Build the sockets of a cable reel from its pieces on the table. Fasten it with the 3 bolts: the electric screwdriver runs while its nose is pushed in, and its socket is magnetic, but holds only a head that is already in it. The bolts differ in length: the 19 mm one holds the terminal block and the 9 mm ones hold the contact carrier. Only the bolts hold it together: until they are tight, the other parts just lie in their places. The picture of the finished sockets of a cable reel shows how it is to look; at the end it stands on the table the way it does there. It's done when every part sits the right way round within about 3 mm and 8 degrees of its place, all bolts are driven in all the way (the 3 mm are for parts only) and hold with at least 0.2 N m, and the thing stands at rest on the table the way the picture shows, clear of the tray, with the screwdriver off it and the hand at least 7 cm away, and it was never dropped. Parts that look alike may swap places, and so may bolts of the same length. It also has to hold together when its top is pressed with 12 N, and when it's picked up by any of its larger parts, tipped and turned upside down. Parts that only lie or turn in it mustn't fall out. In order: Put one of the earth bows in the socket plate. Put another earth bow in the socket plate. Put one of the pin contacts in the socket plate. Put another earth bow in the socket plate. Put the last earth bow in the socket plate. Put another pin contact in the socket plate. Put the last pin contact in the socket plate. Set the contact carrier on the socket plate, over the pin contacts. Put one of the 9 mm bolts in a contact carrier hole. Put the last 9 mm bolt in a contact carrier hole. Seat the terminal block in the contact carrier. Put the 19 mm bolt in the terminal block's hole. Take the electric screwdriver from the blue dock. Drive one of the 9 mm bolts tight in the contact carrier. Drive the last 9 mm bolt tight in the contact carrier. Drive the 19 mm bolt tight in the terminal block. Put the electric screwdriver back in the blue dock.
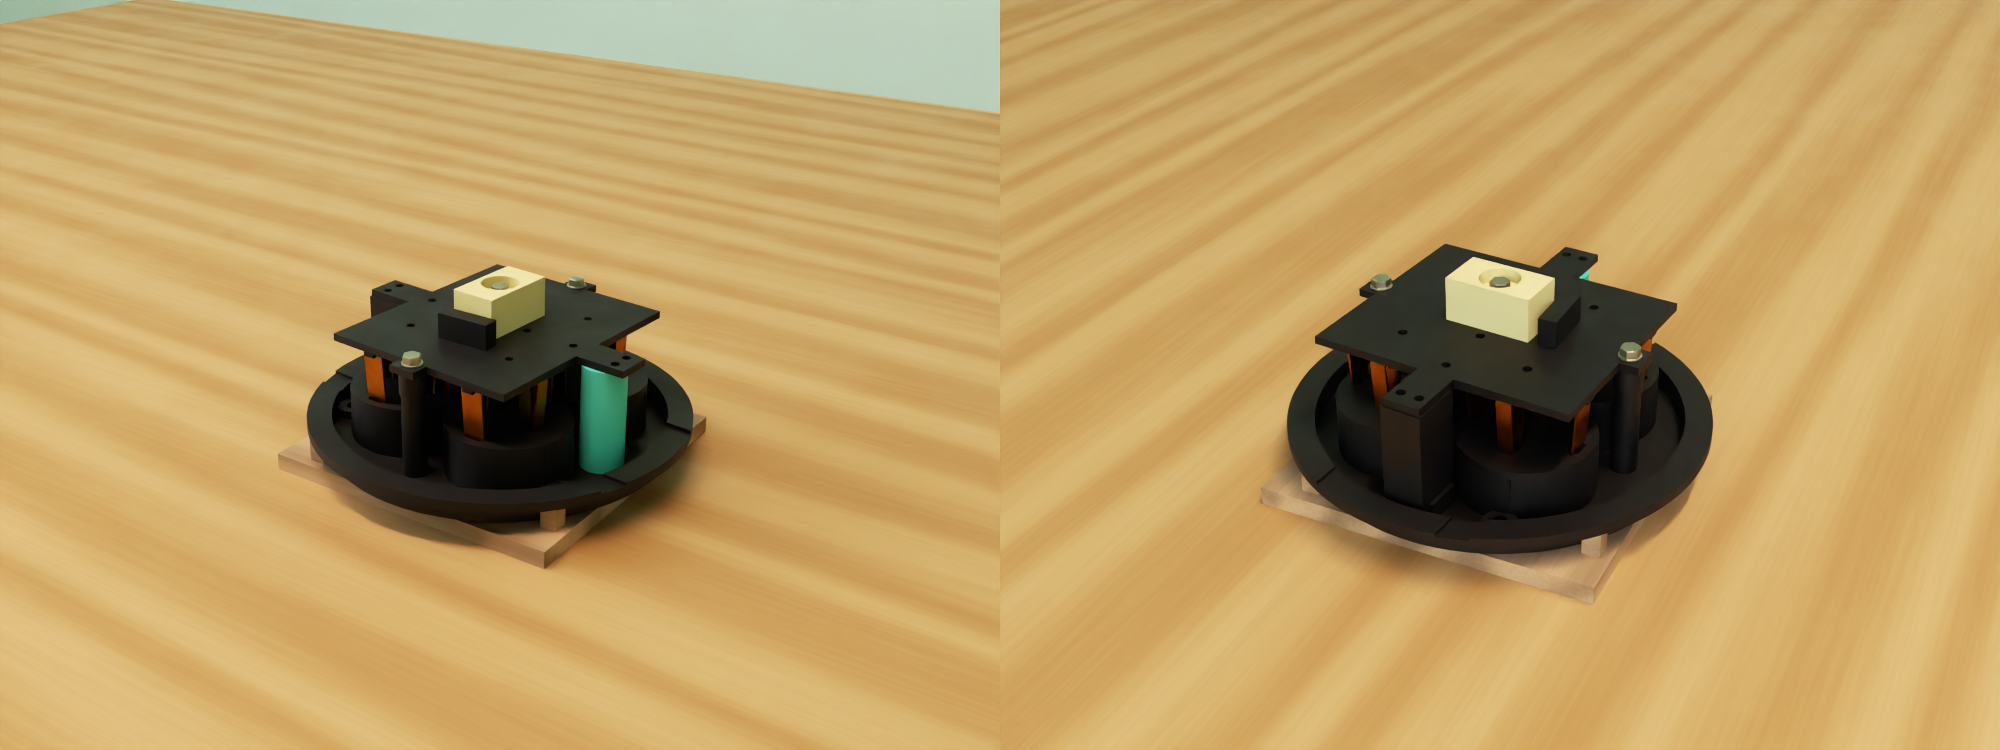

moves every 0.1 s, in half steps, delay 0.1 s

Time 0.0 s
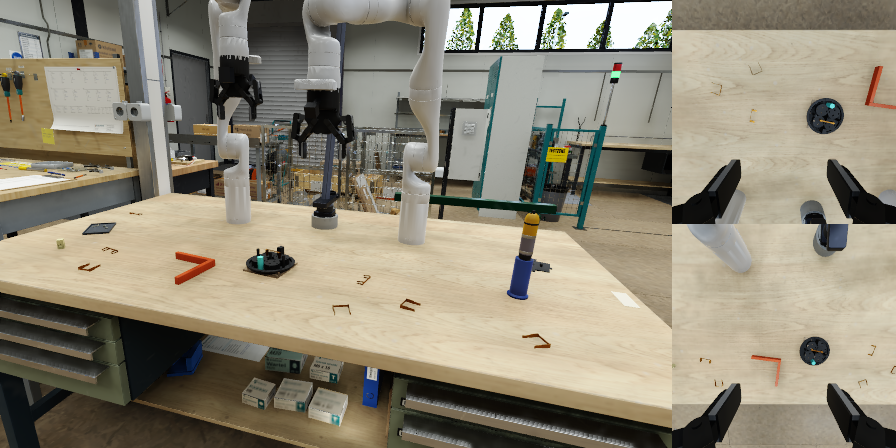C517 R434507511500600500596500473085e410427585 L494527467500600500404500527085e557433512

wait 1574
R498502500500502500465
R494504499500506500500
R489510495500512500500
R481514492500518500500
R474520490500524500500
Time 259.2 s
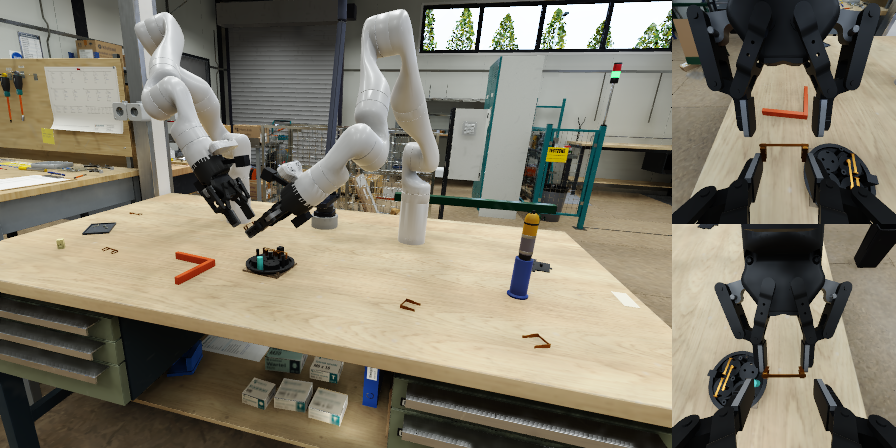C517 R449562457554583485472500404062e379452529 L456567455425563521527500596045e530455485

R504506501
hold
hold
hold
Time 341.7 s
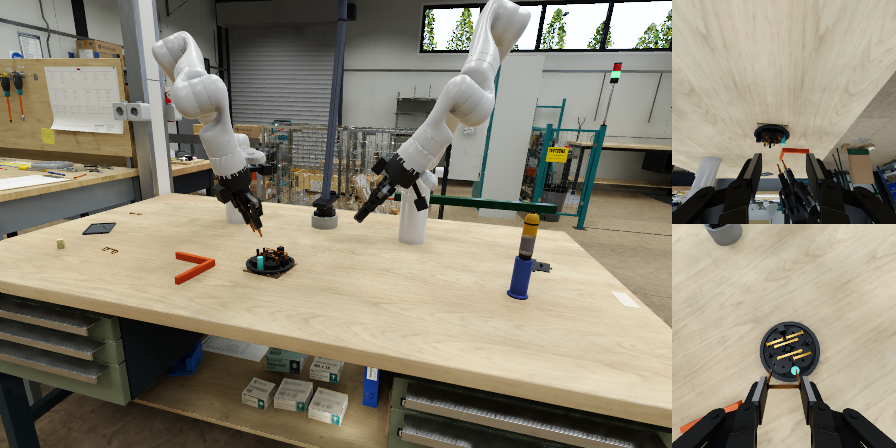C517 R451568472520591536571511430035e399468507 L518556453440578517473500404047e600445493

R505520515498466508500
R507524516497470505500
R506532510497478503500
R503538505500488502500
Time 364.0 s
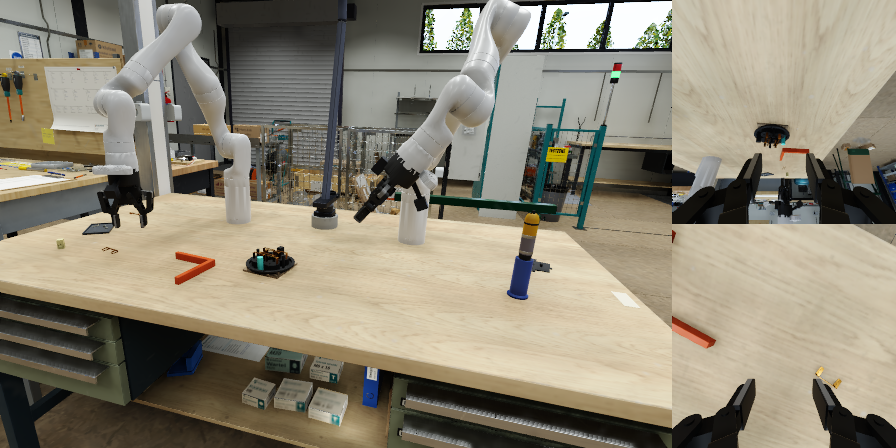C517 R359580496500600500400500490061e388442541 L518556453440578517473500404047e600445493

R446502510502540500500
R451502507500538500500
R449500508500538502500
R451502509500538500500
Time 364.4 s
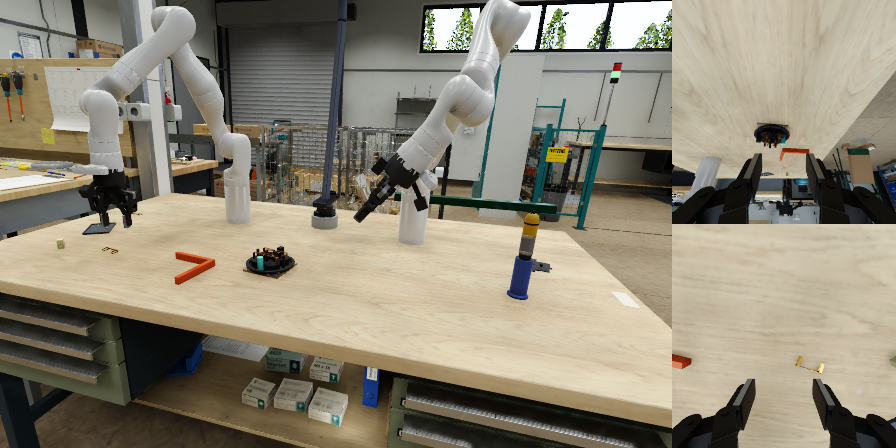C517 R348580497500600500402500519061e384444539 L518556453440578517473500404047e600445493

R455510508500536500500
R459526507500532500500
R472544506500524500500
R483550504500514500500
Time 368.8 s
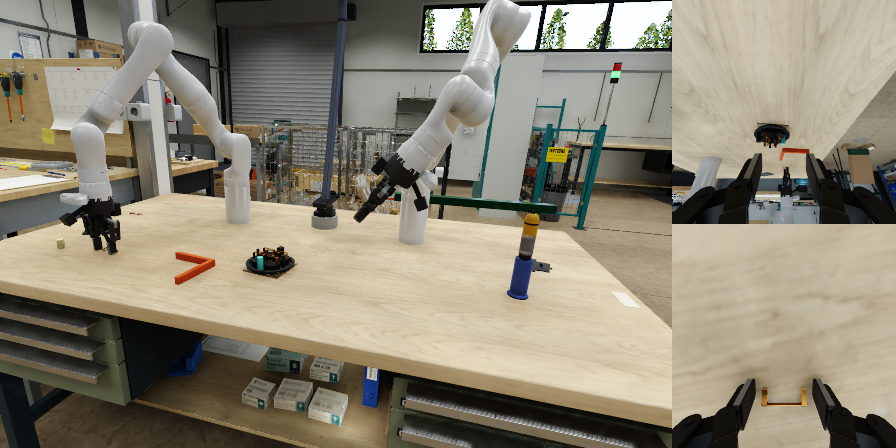C517 R337601500500600500411500546061e372456528 L518556453440578517473500404047e600445493

R500500500500500500460
R500500500500500500460
R502500500500500500460
R502500500500500500460
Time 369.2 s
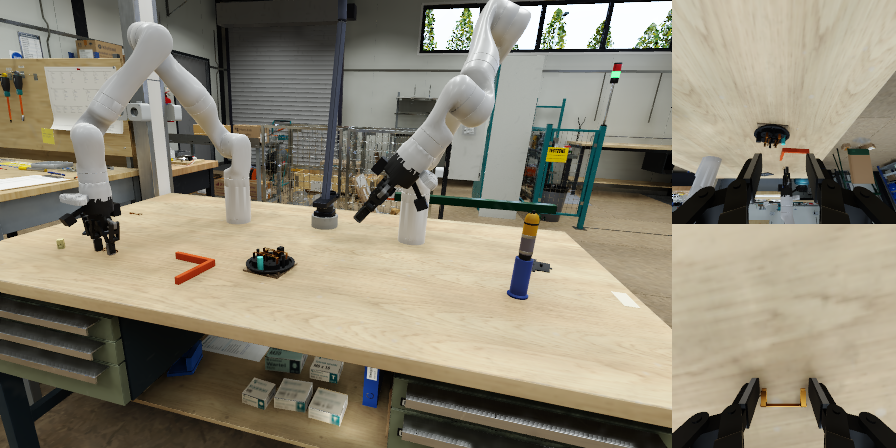C517 R337600500500600500411500546046e372456528 L518556453440578517473500404047e600445493

R500500500500500500490
R500500500500500500490
R500500500500500500490
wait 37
R500498500
R500492500
R500480498
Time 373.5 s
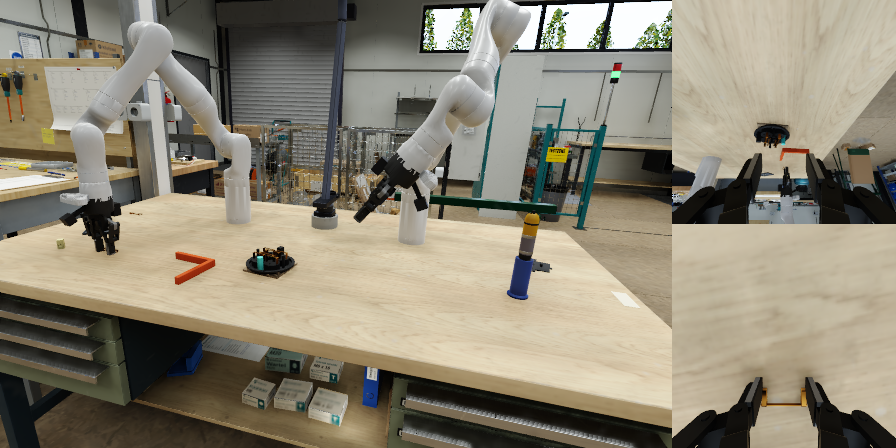C517 R337600500500600501411500546045e372456528 L518556453440578517473500404047e600445493

R500460498
R501442496500502500500
R516426492505506497500
R538426486510512494500
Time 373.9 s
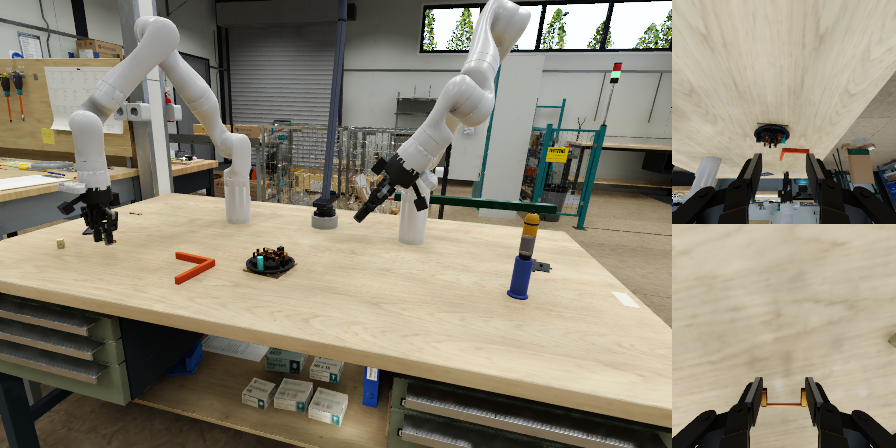C517 R337591499500600500412500547045e376452531 L518556453440578517473500404047e600445493

R563444478514522493500
R579470471517528490500
R590488466517530488500
R590492466518532486500
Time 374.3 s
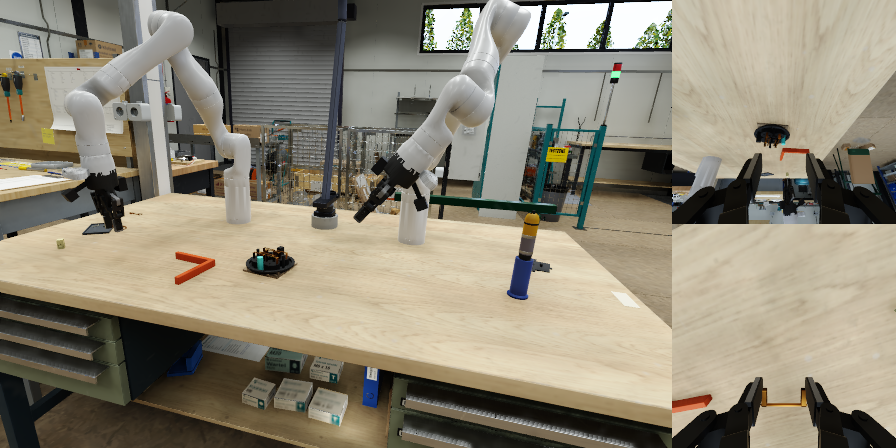C517 R351580494507599509421500561045e386449531 L518556453440578517473500404047e600445493

R592490466516532485500
R594490467514532483500
R597488465514530483500
R594490467514530483500 L498500500500500500516
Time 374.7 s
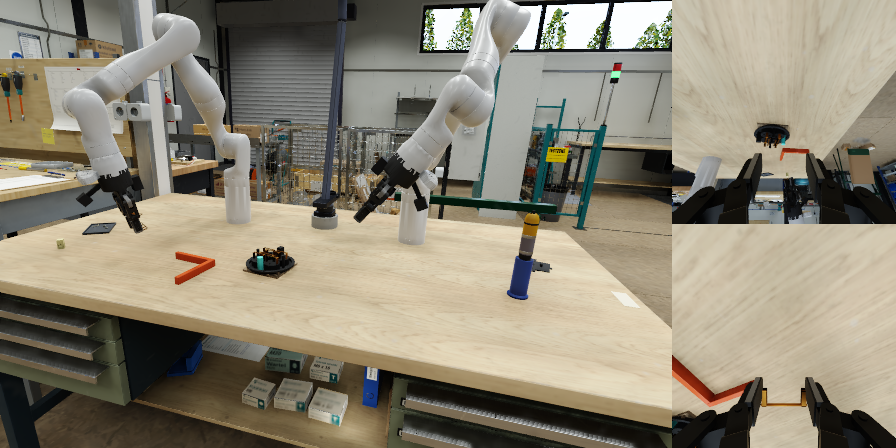C517 R370578487520597516437500578045e392452524 L518556453440579517473500404047e600445493

R597490465510532482500 L492498500
R594492467509532480500 L482496500500500498500
R595490465509532480500 L465494500
R593488464509532480500 L449494498499500498500
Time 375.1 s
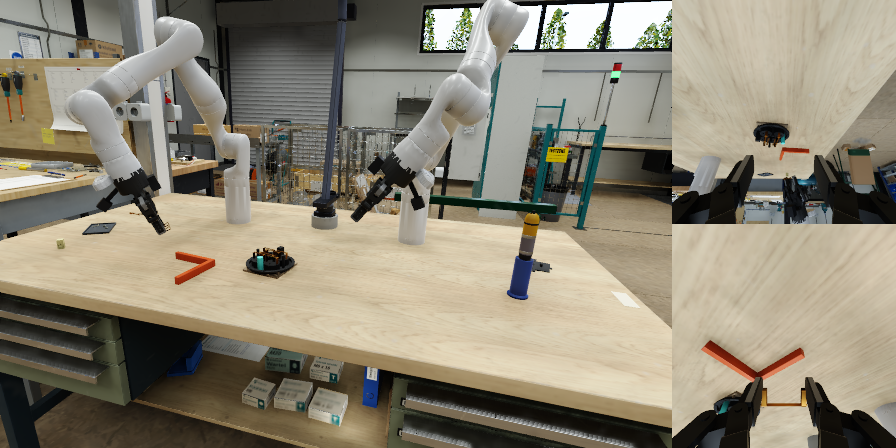C517 R390576480536592518456500590045e395455520 L516555453441579517473501404063e598445493

R590486466507530479500 L431492498499500498500
R588484465505530479500 L417488497499500498500
R587482463503532478500e513500497 L408486499499500496500
R591484464503532478500 L406486498
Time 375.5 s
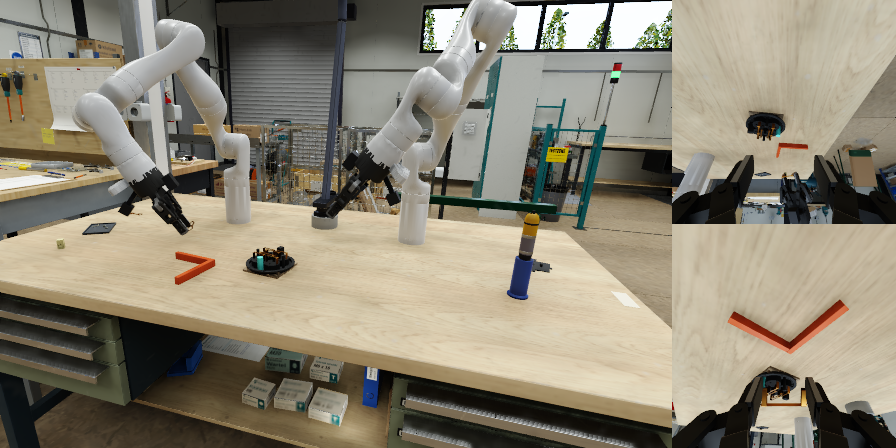C517 R409572473552585513477499597045e397457517 L500553453443580517473501404063e590445490

R590488466503532480500 L406484498497500497500
R590488466501532480500 L408486497497500497500
R589488463499532479500 L406486498499500498500
R586490465497532479500 L408490499499500496500
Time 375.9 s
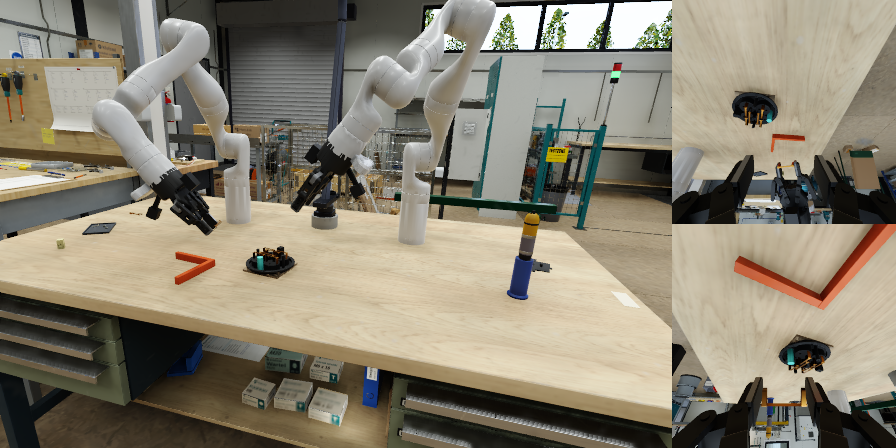C517 R428570465565576501500499600045e400457517 L481550452445582516473500404063e577445486

R581490470496530481500 L418502499
R570490473495526485500 L432516502
R555490478497520487500 L454530502
R541492483496516489500 L468532505
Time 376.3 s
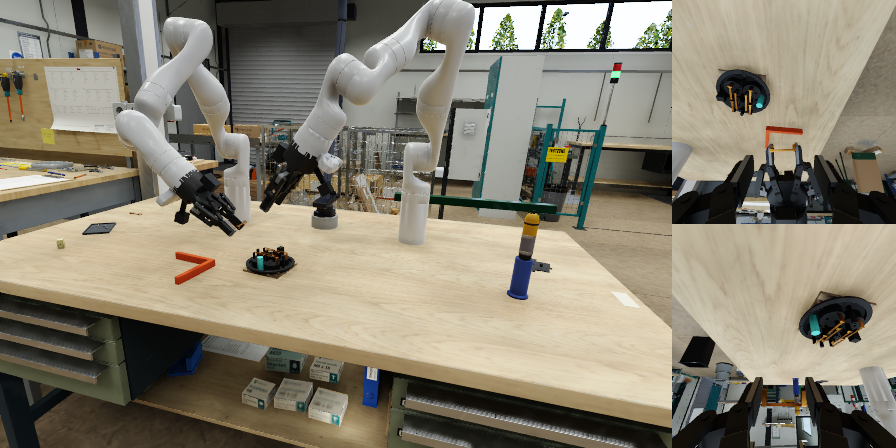C517 R444568459573567486519499598045e402455518 L465552453446583516472501404063e564448482

R528494486497512493500 L483526502
R518496492497508497500 L491518502
R509498496 L496506501
hold
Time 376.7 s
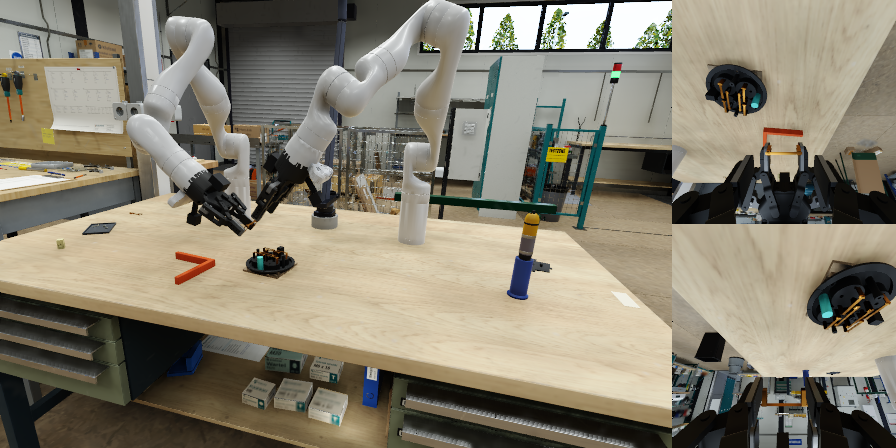C517 R450567456575563480526500596045e403454519 L461557453446583516473501404063e560451479

R500500500500500500500
hold
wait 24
L498502500
L494510501
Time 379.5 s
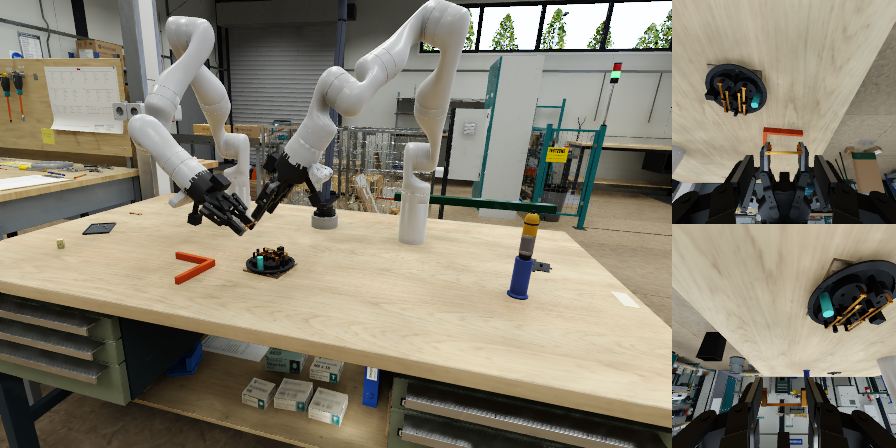C517 R450567456575563479526500596045e403454519 L461557453446583516473500404063e560450479

L487520503
L482528506
L482528506
L486522505
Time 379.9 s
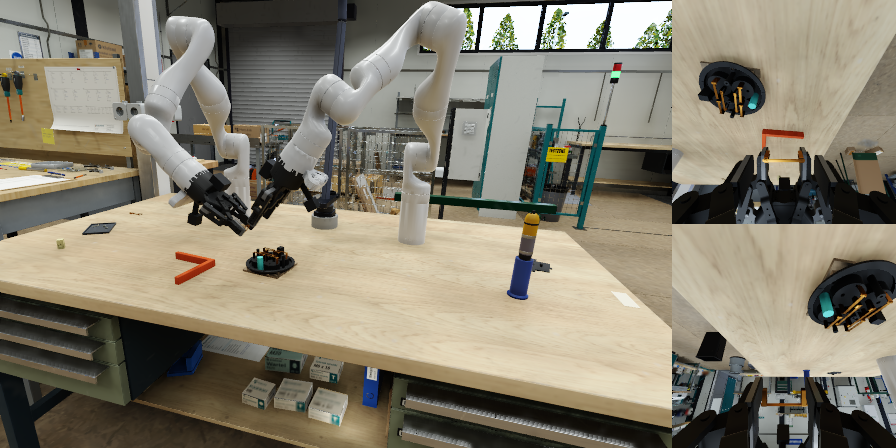C517 R450567456575563479526500596045e403454519 L458561454446583516473501404063e558452477

L491514504
hold
L500502500
hold
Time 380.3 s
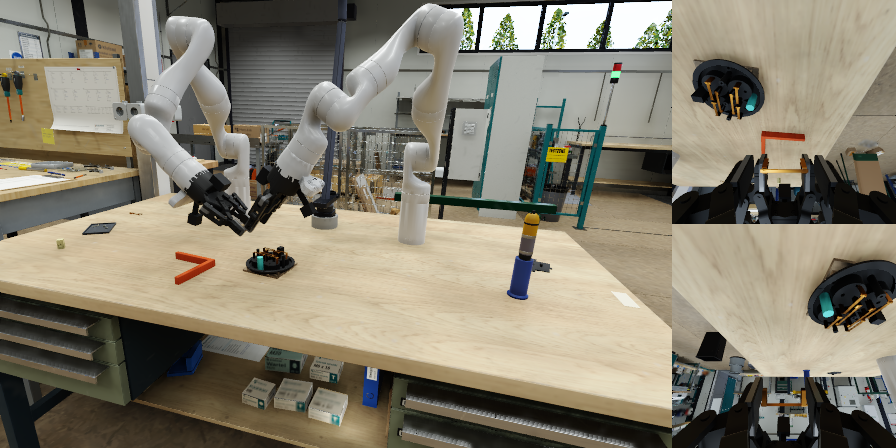C517 R450567456575563479526500596045e403454519 L457564455446583516473500404063e556454476

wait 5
L500500500500498500460
L500500500500498500460
L500500500500500500460
L500500500500500500460
L500500500500500500490
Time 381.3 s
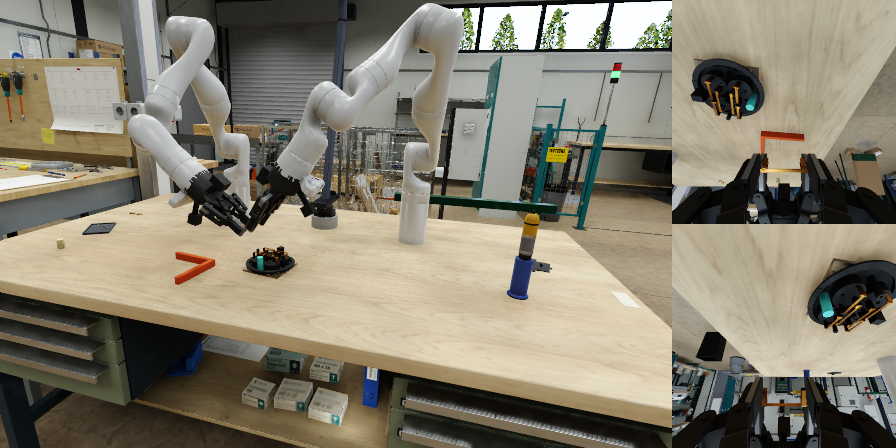C517 R450567456575563479527500596045e403454519 L457564454446583515473500404049e556454476

L500500500500500500490
L500500500500500500490
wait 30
R500500500500500500514
R500500500500500500513
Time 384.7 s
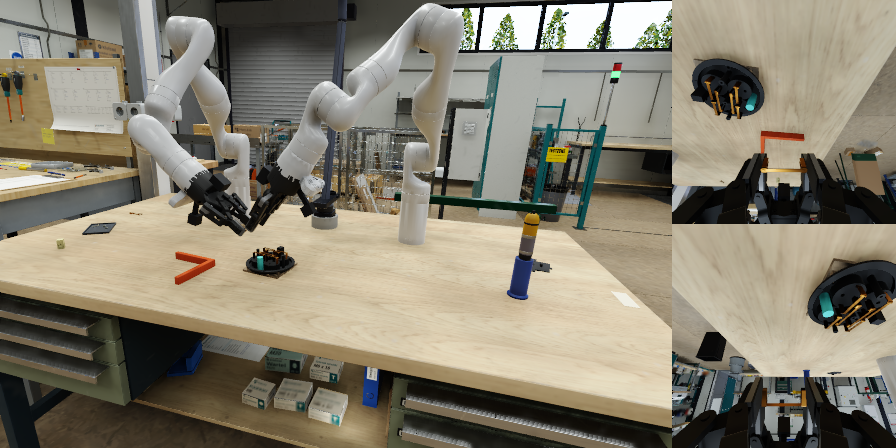C517 R450567456575563479526500596045e403454519 L457564454446583515473500404048e556454476

hold
hold
hold
R494496501
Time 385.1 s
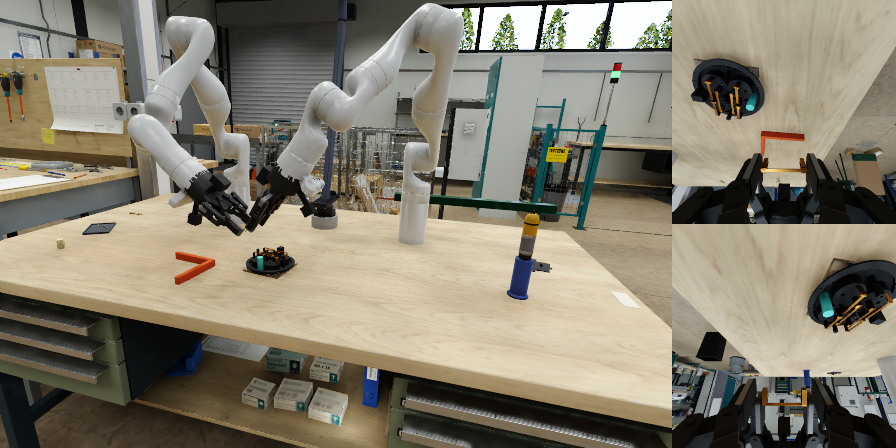C517 R450567456575563479526500596059e403454519 L457564455446583515473500404048e556454476

R487490503
R470476507 L502494499
R457464517500500500505 L509486496
R439462531501494502500 L513478497498506500500
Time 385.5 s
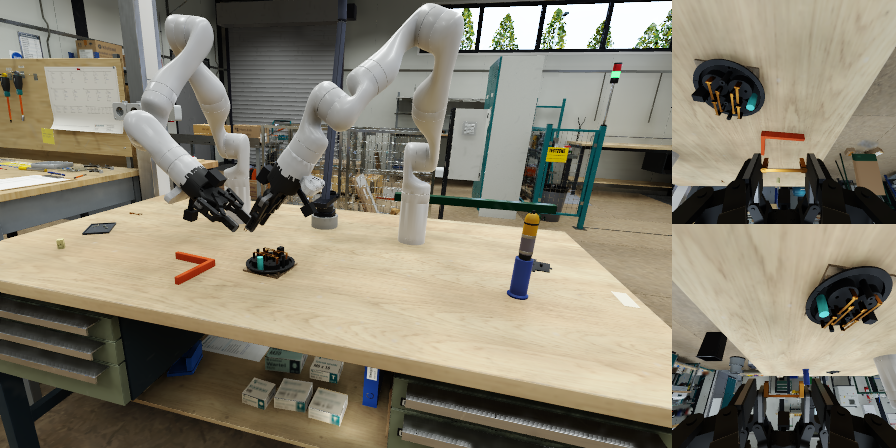C517 R446563457575563479527500596059e402453521 L457563454446583515473500404048e556454476

R433474550503488507500 L515478499499512498500
R427492565502482509500 L511488505497520493500
R431506574504478511497 L506500508498528491500
R432514579503476513500 L499510514496534489500
